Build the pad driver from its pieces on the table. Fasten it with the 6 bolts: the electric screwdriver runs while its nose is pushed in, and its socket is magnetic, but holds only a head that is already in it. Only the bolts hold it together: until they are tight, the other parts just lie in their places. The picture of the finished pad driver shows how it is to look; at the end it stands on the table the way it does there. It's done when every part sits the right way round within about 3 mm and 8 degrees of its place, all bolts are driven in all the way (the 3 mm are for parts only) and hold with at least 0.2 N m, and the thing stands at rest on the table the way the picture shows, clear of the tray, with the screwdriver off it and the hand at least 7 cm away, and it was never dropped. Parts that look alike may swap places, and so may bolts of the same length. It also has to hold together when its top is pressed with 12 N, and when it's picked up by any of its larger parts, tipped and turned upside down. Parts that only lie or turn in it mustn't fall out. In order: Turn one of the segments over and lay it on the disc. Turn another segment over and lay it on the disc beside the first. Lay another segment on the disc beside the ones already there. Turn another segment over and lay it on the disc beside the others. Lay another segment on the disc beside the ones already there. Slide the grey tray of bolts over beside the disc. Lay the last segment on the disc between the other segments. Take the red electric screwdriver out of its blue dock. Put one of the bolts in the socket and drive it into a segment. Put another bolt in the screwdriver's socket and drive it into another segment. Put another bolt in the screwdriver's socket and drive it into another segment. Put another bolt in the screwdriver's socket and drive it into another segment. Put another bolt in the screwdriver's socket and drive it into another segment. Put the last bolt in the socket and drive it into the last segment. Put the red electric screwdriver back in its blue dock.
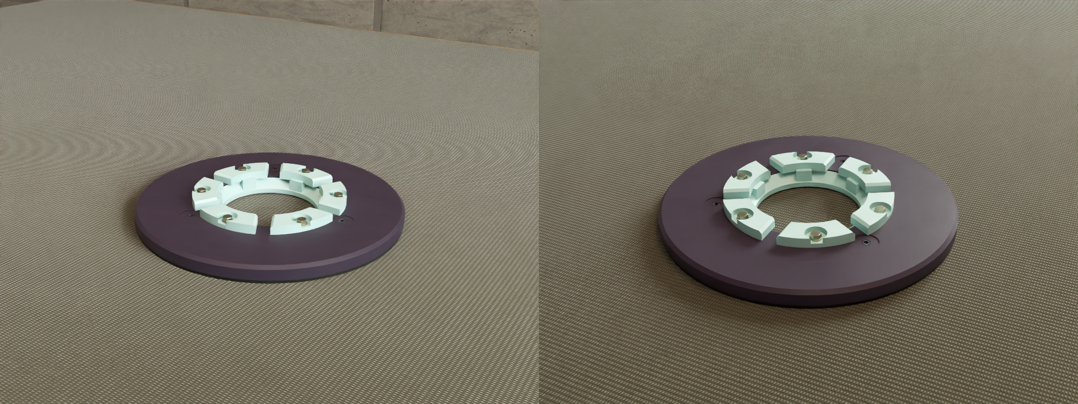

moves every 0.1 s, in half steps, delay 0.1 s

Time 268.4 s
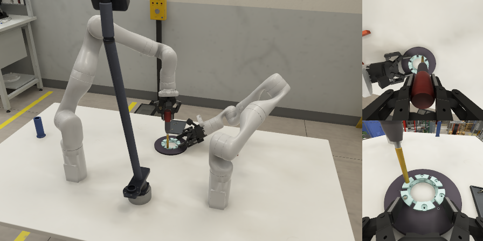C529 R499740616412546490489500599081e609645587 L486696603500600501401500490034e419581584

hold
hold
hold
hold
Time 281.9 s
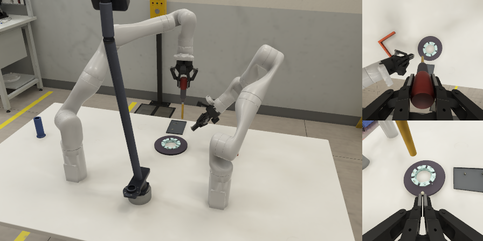C529 R519719619426566487496515599002e595610576 L507659617499600500400499508034e436592591

R473500496517492517500 L512526498
R483500496512496511500 L506524498
R493498501 L500516500
R497502500501500502500 L498508501e498496494
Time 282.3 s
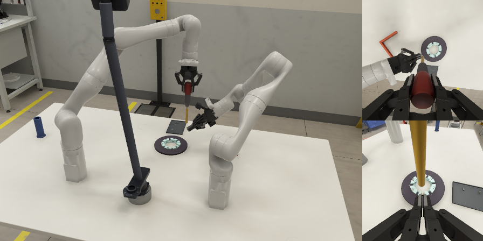C529 R514719618419558491489501599002e603616575 L511665616499600500400499509034e438594591

L498502501
hold
hold
hold
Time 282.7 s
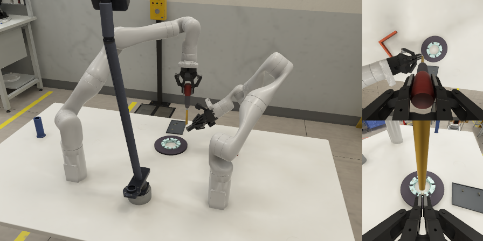C529 R514719618419558491489500599002e603617576 L510666617500600500400500508034e438594591

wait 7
L502506499
L503514500
L501516502
L500510503
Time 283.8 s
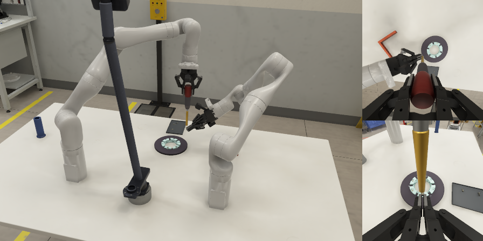C529 R514719618419558491489500599002e603617576 L511669617499600500400499508034e438594591

R500498500 L498508501
L500508500
L500504500
L500502500
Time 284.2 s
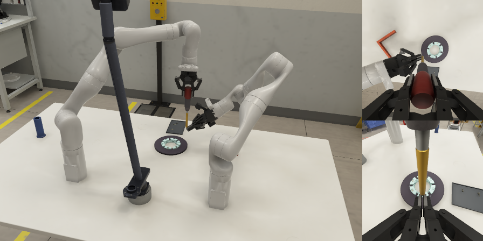C529 R514719618419558491489500599002e603617575 L511670617500600500400500508034e438594591

L498502501
hold
L497500503
L497500500
L496500498
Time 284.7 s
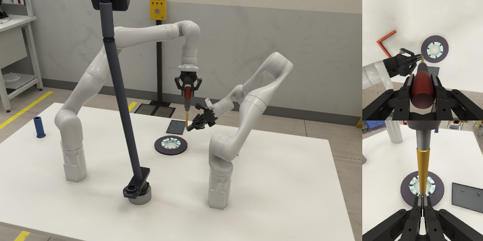C529 R514719618419558491489500599002e603617576 L511671617500600500400500508034e437594592

L499500496
hold
L503500497
L503500500
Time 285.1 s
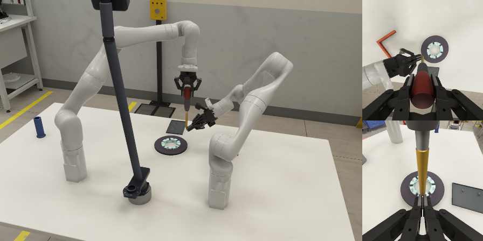C529 R514719618419558491489500599002e603617575 L510671617500600501400500508034e437593591

L504500502
L501500502500486500500
R500498500500500503500 L498500501500470500500
R500498500 L497500500502462499500
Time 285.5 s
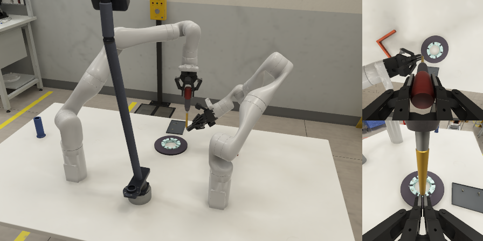C529 R514719618419558491489500599002e603617575 L511671617499600500400499505034e438594591

L498500501500460500500
L500500500500460500500
L500502500500460500500
L499502498501460502500
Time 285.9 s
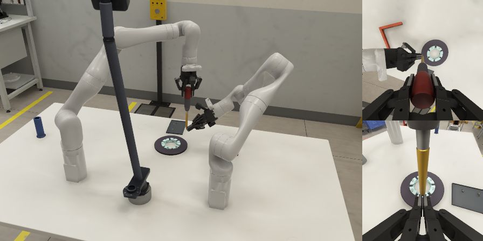C529 R514719618418557491489500599002e604617576 L511671617500600500403500476034e438593590

L499502498501460502500
L499502498500460500500
L498502501500460500500
R500498500500500500500 L500500500501460502500
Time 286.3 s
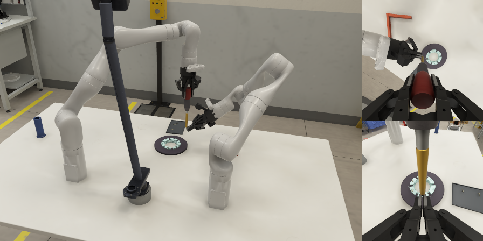C529 R514719618418557491489500599001e604617576 L511671617500600501415500448034e438593588

L502500499501460502500
L500500500500460500500
L498500501500462500500
L500500500500474500500
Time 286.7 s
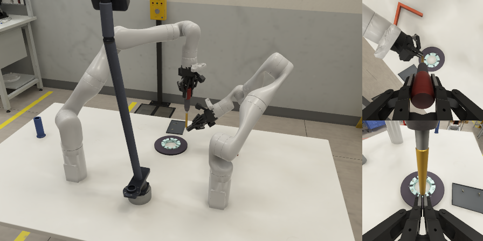C529 R514719618419557491489500599002e604617576 L511671617500600501434500425034e439592587

hold
hold
hold
hold
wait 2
